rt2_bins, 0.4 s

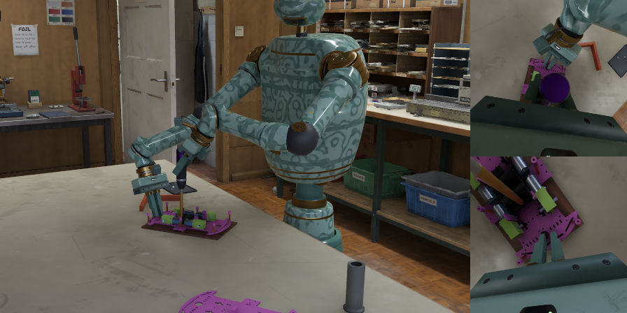R 558 -59 31, -10 36 -93, 97 25 0, 10. L 507 6 183, 36 -43 -83, -77 -64 0, 31. Base. Camera 1201 1593 626, -48 -85 -23, -87 49 1

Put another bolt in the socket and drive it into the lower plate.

0 128 128 128 128 128 128 232 126 128 127 128 128 128 205 128 128 128
